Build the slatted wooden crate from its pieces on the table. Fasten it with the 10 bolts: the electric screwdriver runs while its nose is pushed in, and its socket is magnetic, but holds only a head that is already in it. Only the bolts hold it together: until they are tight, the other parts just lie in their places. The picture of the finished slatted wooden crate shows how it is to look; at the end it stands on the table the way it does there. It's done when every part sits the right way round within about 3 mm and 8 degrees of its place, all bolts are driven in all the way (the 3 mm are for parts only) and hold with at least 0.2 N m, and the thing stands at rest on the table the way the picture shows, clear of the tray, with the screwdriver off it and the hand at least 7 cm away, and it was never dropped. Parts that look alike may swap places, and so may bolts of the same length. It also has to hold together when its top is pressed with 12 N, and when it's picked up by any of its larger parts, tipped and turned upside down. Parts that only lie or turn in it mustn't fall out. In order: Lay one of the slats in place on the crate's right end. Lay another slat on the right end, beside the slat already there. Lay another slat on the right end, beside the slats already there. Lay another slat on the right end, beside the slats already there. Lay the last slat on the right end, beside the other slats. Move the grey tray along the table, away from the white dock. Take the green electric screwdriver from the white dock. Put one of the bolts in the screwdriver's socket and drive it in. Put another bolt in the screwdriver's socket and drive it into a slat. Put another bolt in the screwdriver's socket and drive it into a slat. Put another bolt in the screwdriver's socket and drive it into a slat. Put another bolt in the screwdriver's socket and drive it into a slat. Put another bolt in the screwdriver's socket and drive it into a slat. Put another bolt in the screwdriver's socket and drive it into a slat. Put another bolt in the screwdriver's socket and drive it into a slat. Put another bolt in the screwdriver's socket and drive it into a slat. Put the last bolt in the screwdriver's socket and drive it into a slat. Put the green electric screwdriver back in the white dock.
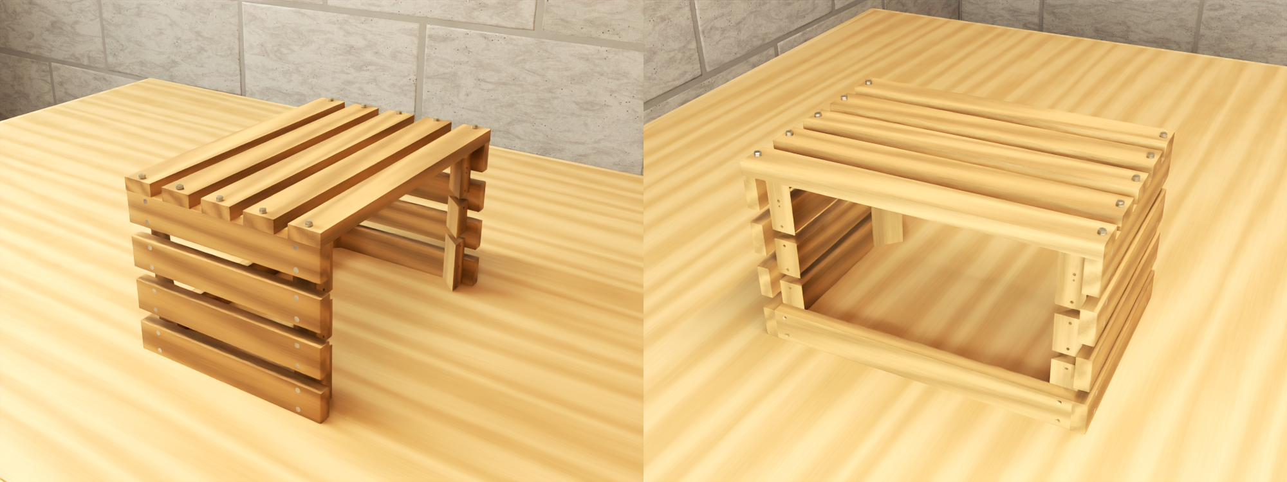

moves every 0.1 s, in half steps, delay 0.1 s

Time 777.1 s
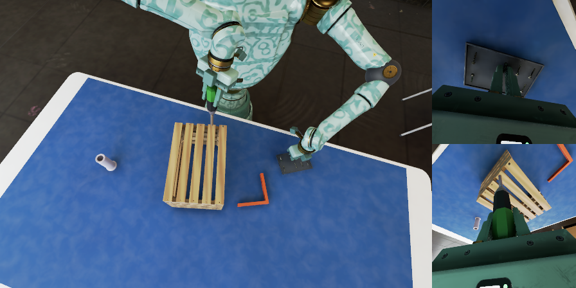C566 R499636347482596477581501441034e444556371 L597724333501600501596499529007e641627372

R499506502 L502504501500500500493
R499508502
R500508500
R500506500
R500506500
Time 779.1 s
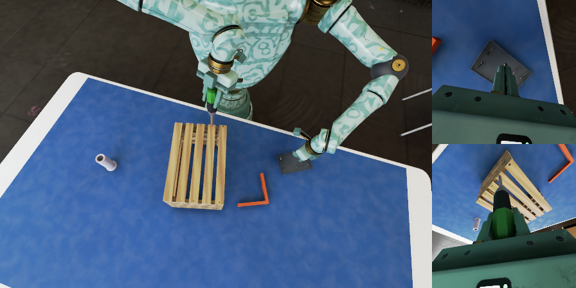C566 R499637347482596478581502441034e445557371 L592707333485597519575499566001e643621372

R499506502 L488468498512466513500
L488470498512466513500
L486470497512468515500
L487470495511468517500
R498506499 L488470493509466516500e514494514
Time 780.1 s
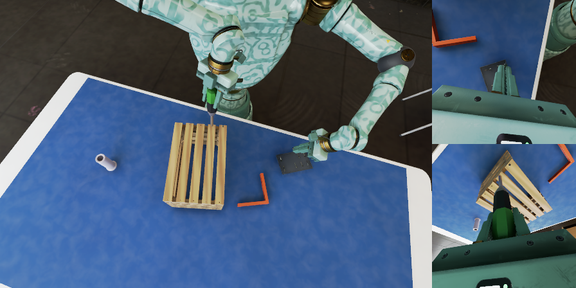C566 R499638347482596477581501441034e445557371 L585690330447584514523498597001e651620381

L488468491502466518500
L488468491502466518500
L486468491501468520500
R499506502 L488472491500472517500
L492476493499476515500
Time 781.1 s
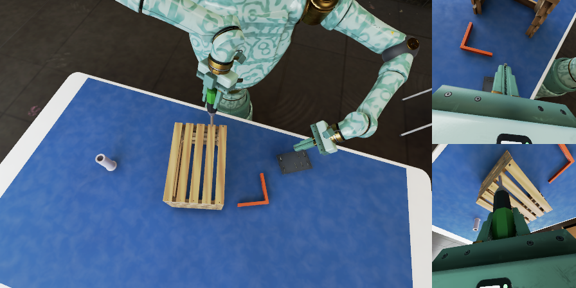C566 R499638347482596477581501441034e445557370 L581679326430571491486498599001e657620390

hold
hold
R500506500
hold
hold
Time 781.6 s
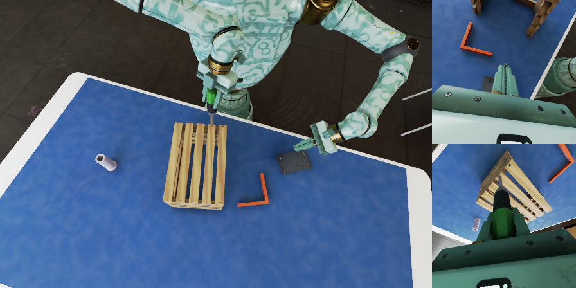C566 R499638347482596477581501441034e445557370 L581679326430571491486498599001e657620390

hold
hold
hold
R497506501
hold
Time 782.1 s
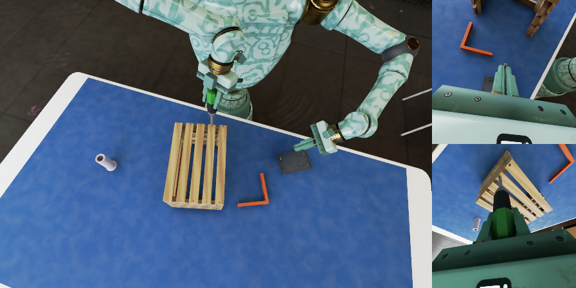C566 R499638347482596477581501441034e445557370 L581679326430571491486498599001e657620390

hold
hold
hold
R500504500
hold
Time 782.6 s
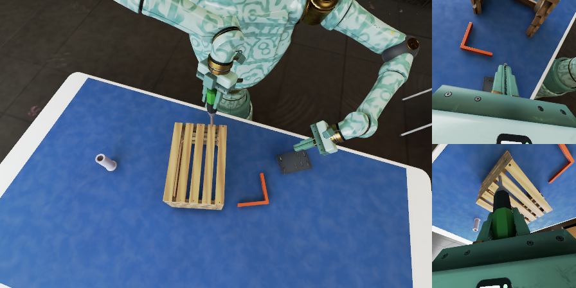C566 R499638347482596477581501441034e445557370 L581679326430571491486498599001e657620390

hold
R500502500
R500496500
R499488502
R499476502
R499462502
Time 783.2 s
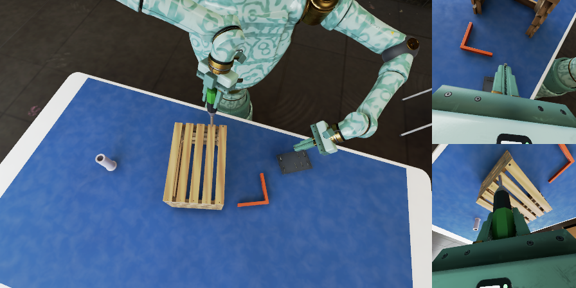C566 R499637347482596477581501441034e444556372 L581679326430571491486498599001e657620390

R499460502 L499498502
R502468501
R502480501
R500490500
hold
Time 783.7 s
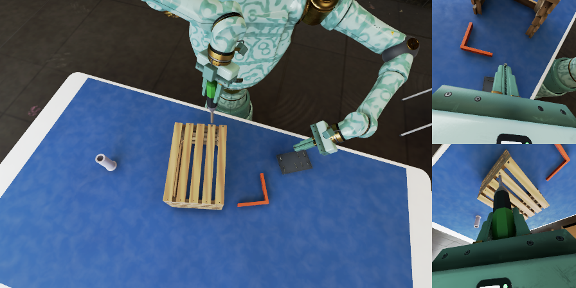C566 R499630347482596478581501441034e444553374 L581679326430571491486498599001e657620390

hold
hold
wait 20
R502496501
R508498496499496497500
R517500489496492494500
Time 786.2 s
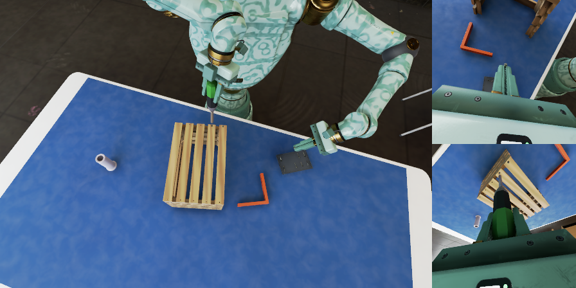C566 R500630347483596477582501442034e444553374 L581679326430571491486498599001e657620390

R528502483493486491500
R536502477490482486500e491530478
R542502473491478484500
R543504469491478484500
R545502470492478482500
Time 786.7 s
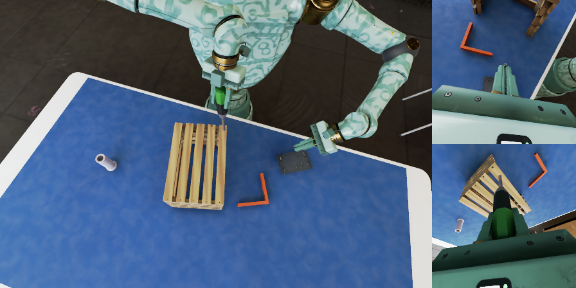C566 R509632339499595468589486457033e442561368 L581679326430571491486498599001e657620390

R545502472492478482500
R545502472492476482500
R544502474492478482500
R544500474494478481500
R543500476494478481500
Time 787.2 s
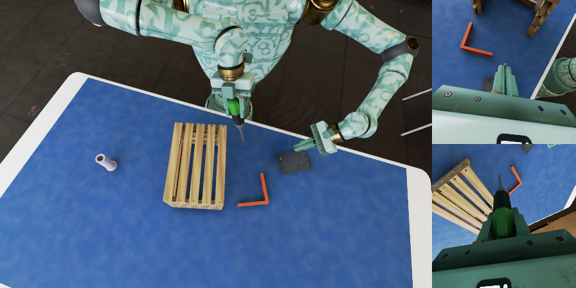C566 R521633331521591464592469477034e440571363 L581679326430571491486498599001e657620390

R541500475494478481500
R541500477496480482500
R541500477496480482500
R541500477496480482500
R541500477498480482500
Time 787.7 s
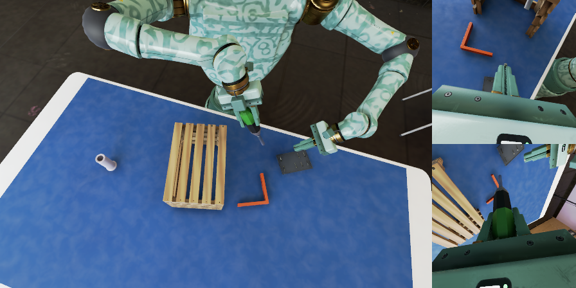C566 R533635324542585467589454496034e440583358 L581679326430571491486498599001e657620390

R538498478500480483500
R539498480500480483500
R539500482498482482500
R536502484500482483500
R535504485501484485500
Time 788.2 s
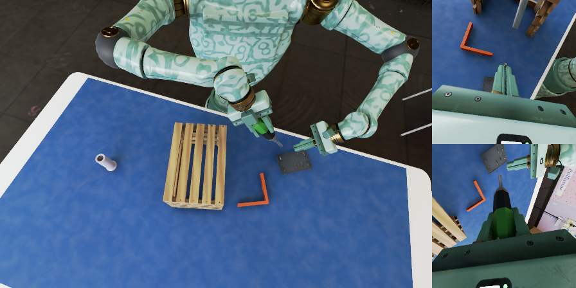C566 R543636318559577477580442511034e442595355 L581679326430571491486498599001e657620390

R531510490500490489500
R527516495500494494500
R519514501500496496500
R511508504
hold
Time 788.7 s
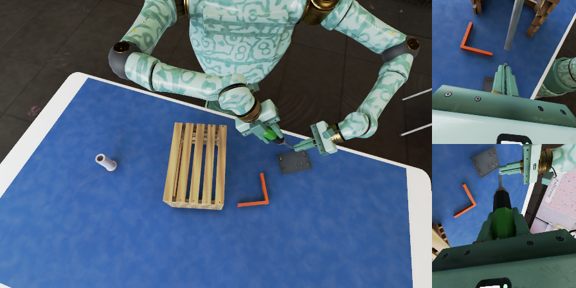C566 R550640316565574481576437516034e447601353 L581679326430571491486498599001e657620390

hold
R499496502
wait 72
R501498503
R505502504
R509506505
R509508505
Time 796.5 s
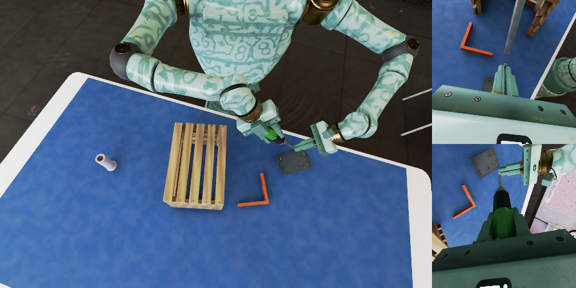C566 R551641317565574481576437516034e448601353 L581679326430571491486498599001e657620390

R508508507
R508508507
R509506505501500498500 L499498502
R506504500
R504502500
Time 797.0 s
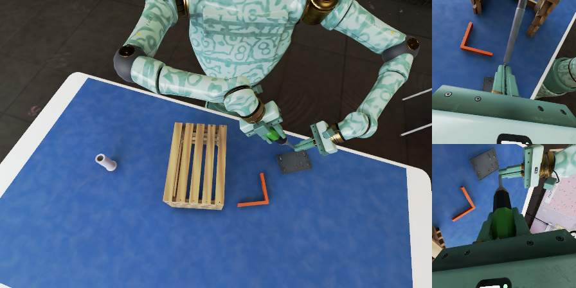C566 R553644318565574481576437515034e449603352 L581679326430571491486498599001e657620390

R501500503
R500498506
R499496508
R499496508
R499498502
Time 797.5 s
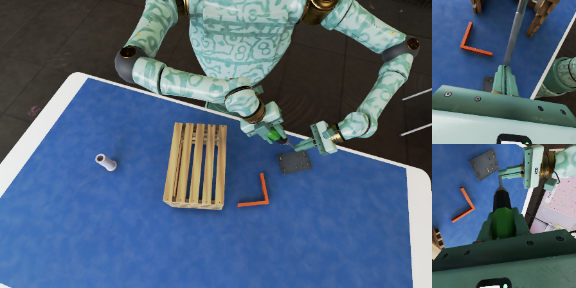C566 R554644318565574480576437515034e449603352 L581679326430571492486498599001e657620390

R499500497
R498502495
hold
R502498501
R502492505
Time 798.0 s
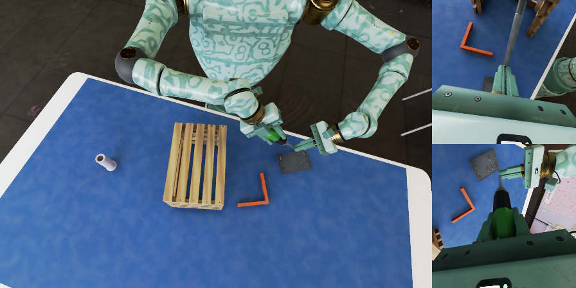C566 R553645318565573481576437515034e449604352 L581679326430571491486498599001e657620390

R504492506
R504494506500500500500
R500498504
R497502501
R494504500
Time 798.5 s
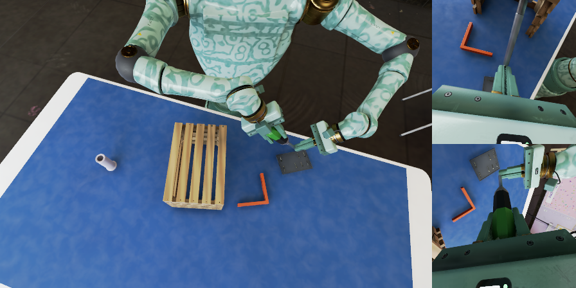C566 R554644318564574480577438515034e450603352 L581679326430571492486498599001e657620390

hold
R499498502
R503496503
R503496503
hold
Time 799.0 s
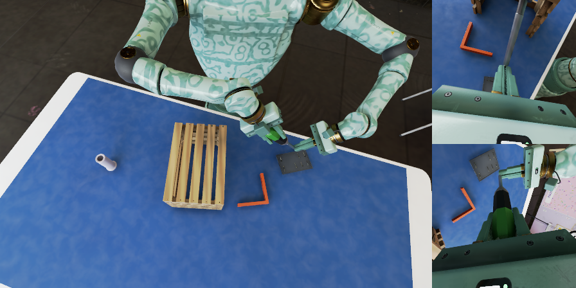C566 R554645318565574481576437515034e450603352 L581679326430571492486498599001e657620390

hold
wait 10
R499498502503502499500
R499498502508510501500
R499498502516520502500
R499498504520524503500
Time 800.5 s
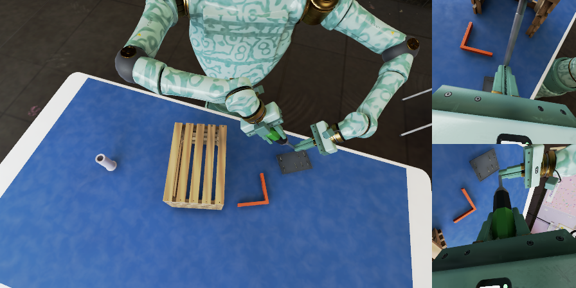C566 R553645318563575480577437508034e451601352 L581679326430571491486498599001e657620390

R498498506520524503500
R497498503521524501500
R496498500521524501500
R496500499523524502500
R496500499521524501500
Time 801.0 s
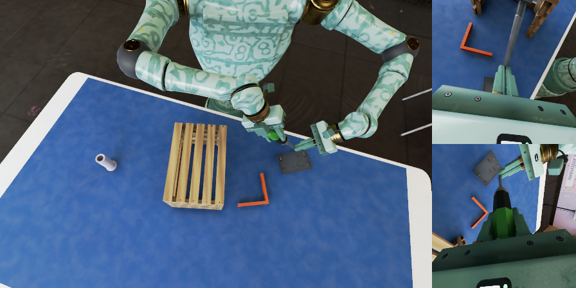C566 R553646319556580481577441478034e454597351 L581679326430571491486498599001e657620390

R497496501520524503500
R499494504520526503500
R498494506520526503500
R498496506521524501500
R496498505521524501500
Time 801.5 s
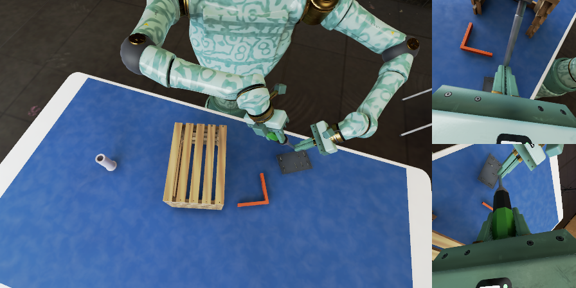C566 R552646319550585485571450450034e458592351 L581679326430571491486498599001e657620390

R496498505521524501500
R497498503521524501500
R499496502518522503500
R499496502512514502500
R499496502504506500500
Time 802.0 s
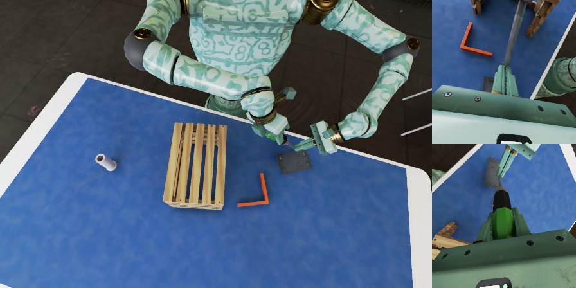C566 R552646320545589490560462429034e461590352 L581679326430571491486498599001e657620390

hold
hold
hold
R499496502501500498500
hold
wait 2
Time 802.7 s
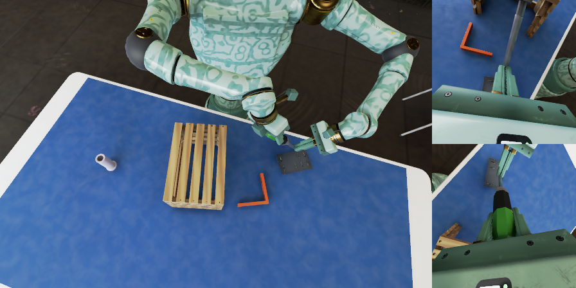C566 R552646320544589490558463427034e461590352 L581679326430571491486498599001e657620390

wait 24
L499500502500500500514
L499500502500500500507
hold
hold
hold
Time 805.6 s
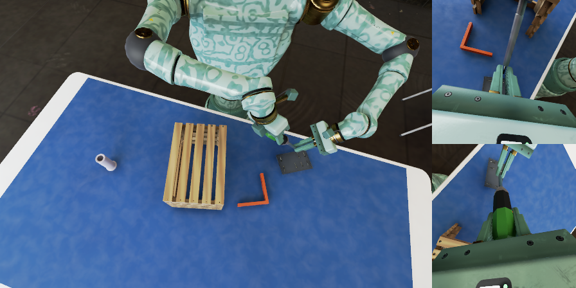C566 R552646320545589491558463427034e461590352 L581679326430571492486498599007e657620390

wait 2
R497494501 L504494501
R496490500 L510490502500498500500
R489484502 L516488502501494498500
R480480503499500502500 L518490503500490496500
R467476507498498506500 L516498502501484492500
R458472514499498508500 L513510499504476489500
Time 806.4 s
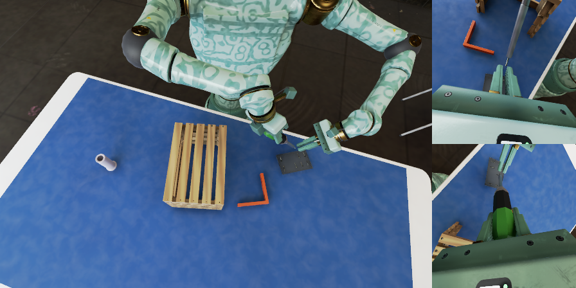C566 R548643320543590490558464427034e458587353 L584677326432572488480498598007e659618394

R450472520498498512500 L512520496505470487500
R444476524496496516500 L512524496506468485500
R440478529497496518500 L510526495506468485500
R439480531497496518500 L510526495506466485500
R439480531495496519500 L510526497507466486500
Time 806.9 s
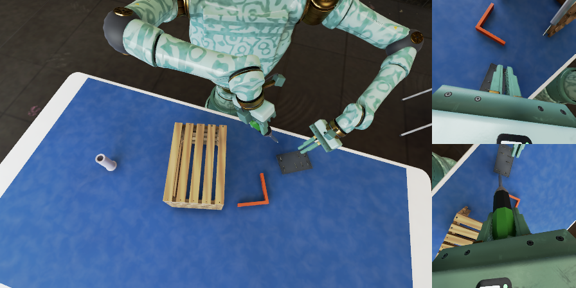C566 R534637326531594489565471430034e449578357 L588684324447581475454498589007e659617394

R440480529495496519500 L510526497509466486500
R438478528497496520500 L510526497509466488500
R438478528497496518500 L510524497509466488500
R438478528496496518500 L511524498511466489500
R438478530495496519500 L511526500511466489500e488504476
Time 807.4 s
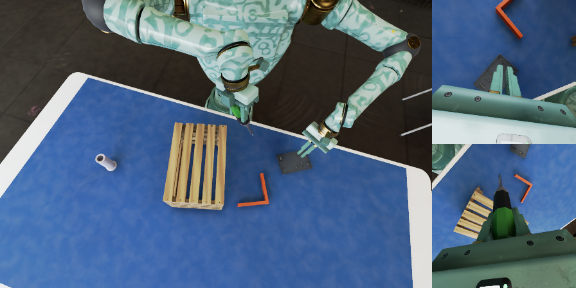C566 R518632334514598486572480434034e442569363 L591691322467589468428498570007e657620391

R439478531495496519500 L511526500512466490500
R440480529495496519500 L511524500512466490500
R438484528495496519500 L510526502514466490500
R440488529495496519500 L509526503514466492500
R440492529497496520500 L509524503513466494500
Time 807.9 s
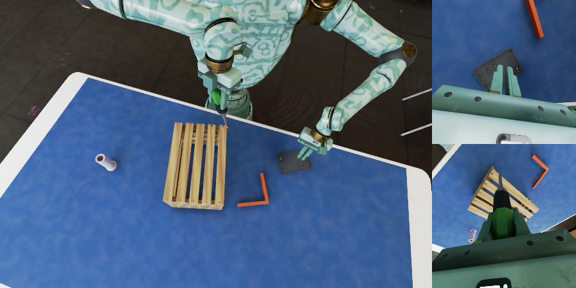C566 R502627341497598482577490437034e435561372 L594699322484595471410498543007e653622384

R443496528495496519500 L510524502515468495500
R450502524496496518500 L507524503517468496500
R461508520497496514500 L507524503517466496500
R474512512499498508500 L507524503514466497500
R485512507499500504500 L507524503516466497500
